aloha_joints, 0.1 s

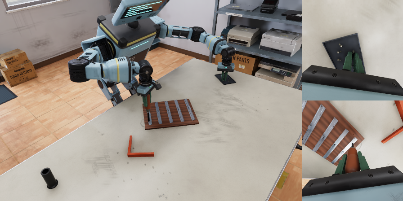R joints 137 54 -107 114 98 -83 43, 472 -262 147, 0 0 -100, 25 -97 0, 31. L joints 104 52 -83 71 83 -81 136, 587 429 15, 0 0 -100, -88 -47 1, 8. Torso joints 363. Base. Camera 1162 -928 851, -57 58 -59, 74 67 -5
[1.812, 0.912, -1.442, 1.232, 1.441, -1.419, 2.378, 0.07, 2.392, 0.940, -1.870, 1.982, 1.703, -1.449, 0.754, 0.28, 0.363, 0.000, 0.000, 0.000]

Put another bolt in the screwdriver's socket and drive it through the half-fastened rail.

[1.812, 0.911, -1.442, 1.231, 1.441, -1.419, 2.378, 0.08, 2.384, 0.940, -1.874, 1.980, 1.703, -1.442, 0.751, 0.00, 0.363, 0.000, 0.000, 0.000]
